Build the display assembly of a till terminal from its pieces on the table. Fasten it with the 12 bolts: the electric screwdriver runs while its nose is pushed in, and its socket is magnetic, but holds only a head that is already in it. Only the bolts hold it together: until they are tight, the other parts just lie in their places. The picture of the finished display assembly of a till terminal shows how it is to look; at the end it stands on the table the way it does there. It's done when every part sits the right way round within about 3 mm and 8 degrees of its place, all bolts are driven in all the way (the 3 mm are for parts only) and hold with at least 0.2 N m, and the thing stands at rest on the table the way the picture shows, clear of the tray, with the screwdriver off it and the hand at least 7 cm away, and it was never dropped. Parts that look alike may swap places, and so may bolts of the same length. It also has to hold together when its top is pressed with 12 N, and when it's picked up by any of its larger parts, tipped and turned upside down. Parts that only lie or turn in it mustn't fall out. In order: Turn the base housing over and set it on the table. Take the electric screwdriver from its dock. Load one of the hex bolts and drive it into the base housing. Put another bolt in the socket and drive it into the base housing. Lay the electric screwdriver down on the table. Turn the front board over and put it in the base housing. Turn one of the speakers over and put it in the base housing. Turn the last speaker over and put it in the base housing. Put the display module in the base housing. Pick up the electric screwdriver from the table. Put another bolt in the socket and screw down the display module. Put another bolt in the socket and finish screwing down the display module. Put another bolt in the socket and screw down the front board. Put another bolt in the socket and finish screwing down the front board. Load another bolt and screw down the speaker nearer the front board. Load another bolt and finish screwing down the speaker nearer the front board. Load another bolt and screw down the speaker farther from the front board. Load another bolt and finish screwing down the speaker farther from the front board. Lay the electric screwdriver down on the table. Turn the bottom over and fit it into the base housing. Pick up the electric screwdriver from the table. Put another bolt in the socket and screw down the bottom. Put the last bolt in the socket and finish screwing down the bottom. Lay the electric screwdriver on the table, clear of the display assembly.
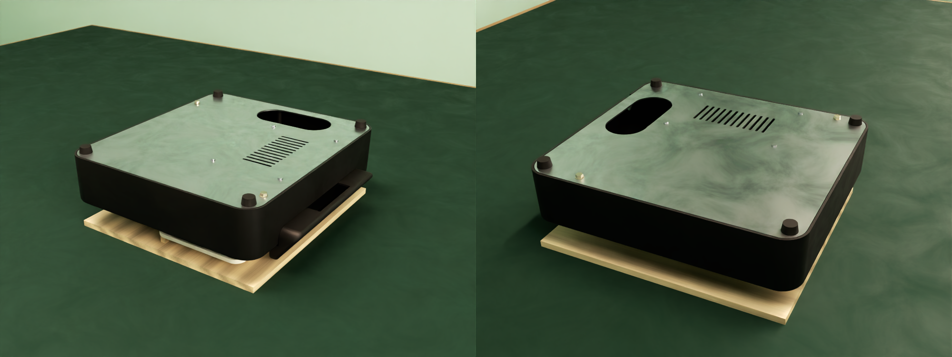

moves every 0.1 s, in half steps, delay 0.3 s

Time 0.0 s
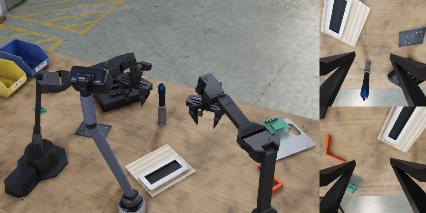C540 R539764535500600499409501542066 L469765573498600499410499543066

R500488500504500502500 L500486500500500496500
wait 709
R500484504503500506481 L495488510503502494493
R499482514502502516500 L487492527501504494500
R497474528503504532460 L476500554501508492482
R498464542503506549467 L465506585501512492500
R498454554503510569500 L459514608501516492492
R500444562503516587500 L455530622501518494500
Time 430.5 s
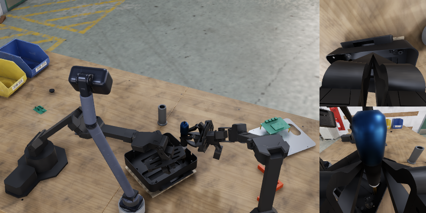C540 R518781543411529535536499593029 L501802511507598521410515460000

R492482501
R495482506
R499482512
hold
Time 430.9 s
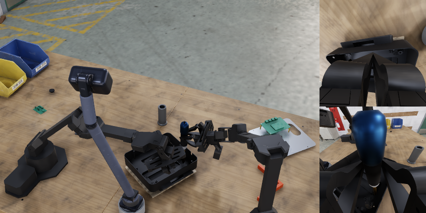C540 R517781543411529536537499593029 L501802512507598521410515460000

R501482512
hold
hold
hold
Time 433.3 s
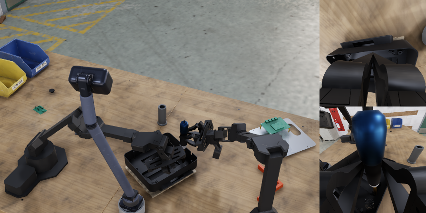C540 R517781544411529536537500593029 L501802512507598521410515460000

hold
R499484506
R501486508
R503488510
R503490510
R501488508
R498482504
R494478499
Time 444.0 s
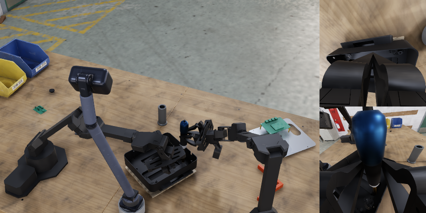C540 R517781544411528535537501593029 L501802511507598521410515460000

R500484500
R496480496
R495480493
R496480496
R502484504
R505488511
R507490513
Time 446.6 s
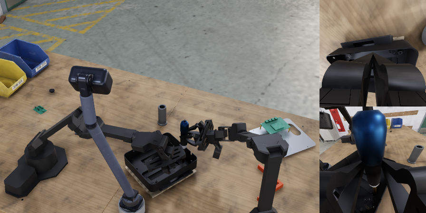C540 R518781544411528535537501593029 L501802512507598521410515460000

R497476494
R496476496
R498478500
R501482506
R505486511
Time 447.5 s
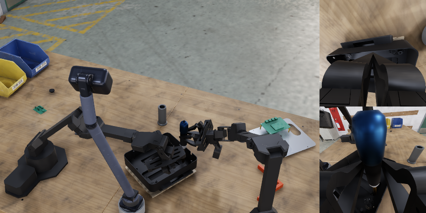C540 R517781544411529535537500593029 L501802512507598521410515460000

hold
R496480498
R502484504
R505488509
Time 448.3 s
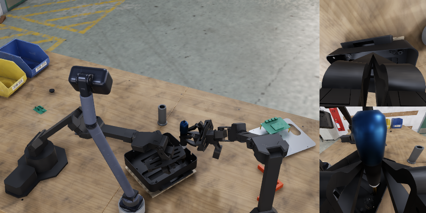C540 R517781544411528535537500593029 L501802511507598521410515460000

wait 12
R499476506
R498460504510500503500
R494444499
R490430495512500503500
R487428493
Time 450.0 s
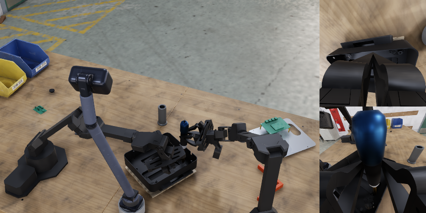C540 R518781544411528535537500593029 L501802512507598521410515460000

R491446491512500503500
R495464493510500501500
hold
hold
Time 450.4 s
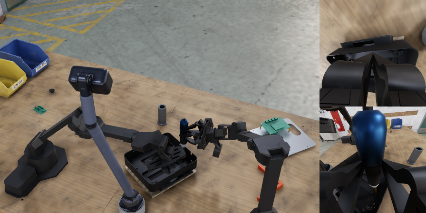C540 R517777543411528535537500593029 L501802512507598521410515460000

hold
hold
hold
hold
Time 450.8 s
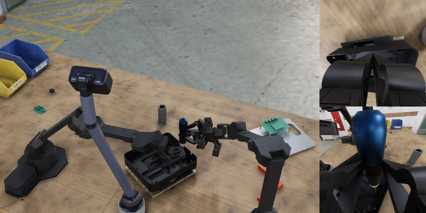C540 R516777543411529535537499593029 L501802512507598521410515460000

hold
hold
hold
hold
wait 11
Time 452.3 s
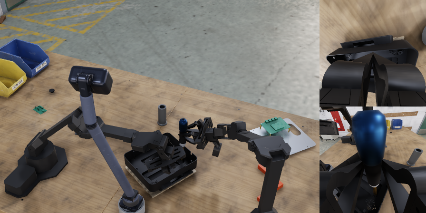C540 R516777543411529535537499593029 L501802512507598521410515460000

hold
hold
hold
hold
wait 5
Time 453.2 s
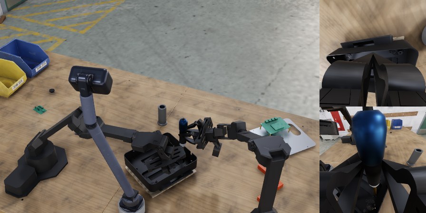C540 R516777543411529535537499593029 L501802512507598521410515460000

hold
hold
hold
hold
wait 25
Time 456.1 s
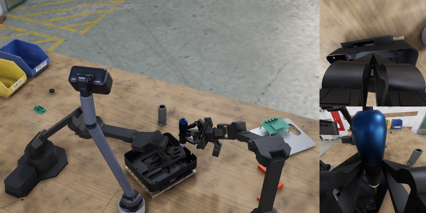C540 R516777542411529535537499593029 L501802512507598521410515460000

hold
hold
hold
hold
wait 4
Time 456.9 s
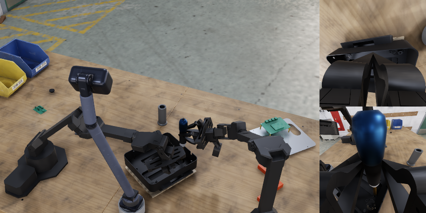C540 R516777542411529535537499593029 L501802512507598521410515460000

hold
hold
hold
hold
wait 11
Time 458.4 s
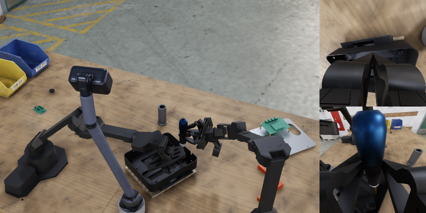C540 R516777542411529535537499593029 L501802512507598521410515460000

hold
hold
hold
hold
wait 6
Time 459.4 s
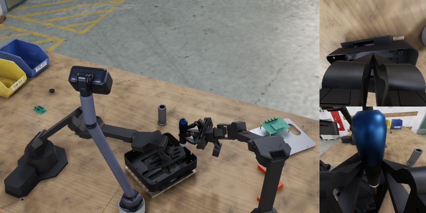C540 R516777542411529535537499593029 L501802512507598521410515460000

hold
hold
hold
hold
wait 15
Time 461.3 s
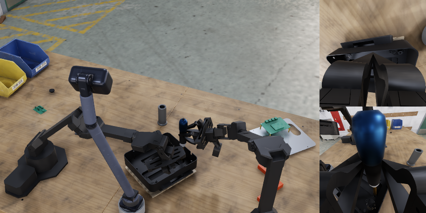C540 R516777542411529536537499593029 L501802512507598521410515460000

hold
hold
hold
hold
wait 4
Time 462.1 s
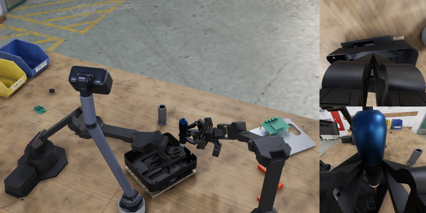C540 R516777542411529536537499593029 L501802512507598521410515460000

hold
hold
hold
hold
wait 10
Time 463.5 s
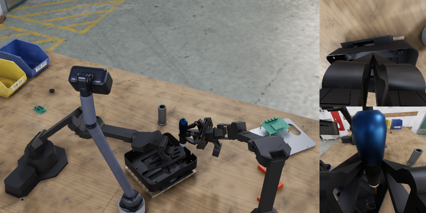C540 R516777542411529536537499593029 L501802512507598521410515460000

hold
hold
hold
hold
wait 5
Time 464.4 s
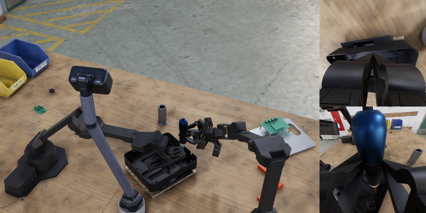C540 R516777542411529536537499593029 L501802512507598521410515460000

hold
hold
hold
hold
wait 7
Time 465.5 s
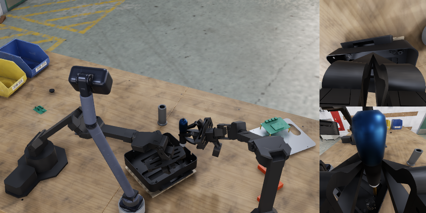C540 R516777542411529536537499593029 L501802512507598521410515460000

hold
hold
hold
hold
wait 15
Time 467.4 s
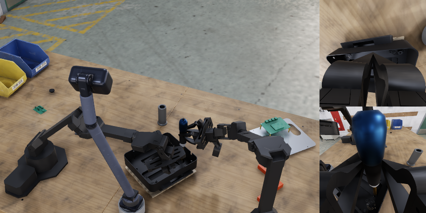C540 R516777542411529536537499593029 L501802512507598521410515460000

hold
hold
hold
hold
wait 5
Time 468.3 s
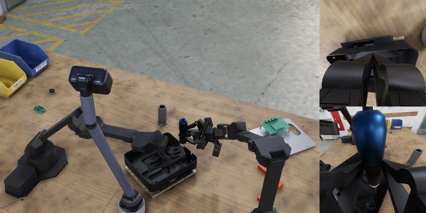C540 R516777542411529536537499593029 L501802512507598521410515460000

hold
hold
hold
hold
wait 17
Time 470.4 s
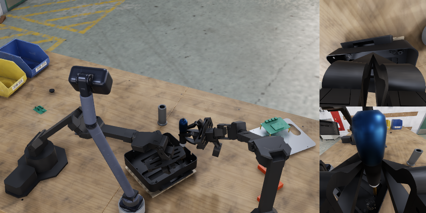C540 R516777542411529536537499593029 L501802512507598521410515460000

hold
hold
hold
hold
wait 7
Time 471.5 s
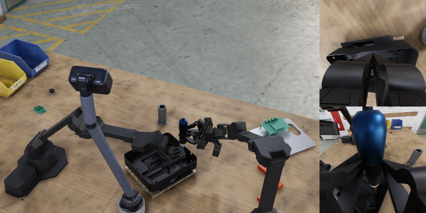C540 R516777542411529536537499593029 L501802512507598521410515460000

hold
hold
hold
hold
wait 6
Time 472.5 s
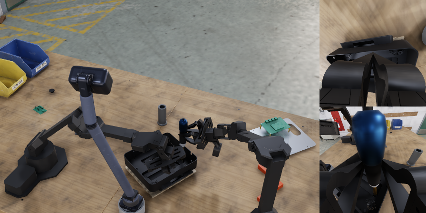C540 R516777542411529536537499593029 L501802512507598521410515460000

hold
hold
hold
hold
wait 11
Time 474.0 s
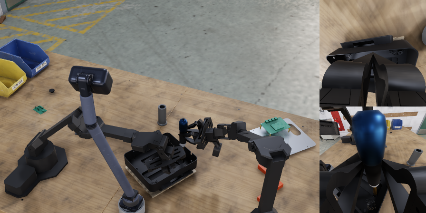C540 R516777542411529536537499593029 L501802512507598521410515460000

hold
hold
hold
hold
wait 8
